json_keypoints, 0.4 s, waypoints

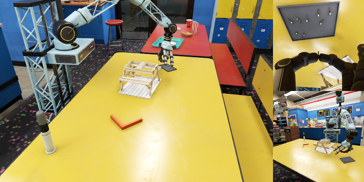R 704 342 70, -19 -27 -95, 51 -85 14, 0, tips 0 -13 158, 30 112 167, 0 10 160, -30 112 167. Base. Camera 729 -1325 729, -13 86 -49, 99 14 -1
{"arm": {"points": [725.9, 374.0, 183.3, 698.6, 350.5, 68.4, 708.7, 333.5, 71.2], "thumb": [0.0, -12.8, 157.9], "index": [30.3, 111.8, 166.9], "middle": [0.0, 10.0, 159.8], "ring": [-30.3, 112.5, 166.8]}, "base": [0.0, 0.0, 0.000]}

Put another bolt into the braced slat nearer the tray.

{"arm": {"points": [659.4, 363.1, 198.8, 632.6, 294.1, 103.9, 648.4, 283.2, 109.4], "thumb": [0.0, -11.3, 156.9], "index": [30.3, 110.7, 168.2], "middle": [0.0, 7.1, 158.2], "ring": [-30.3, 112.1, 166.7]}}
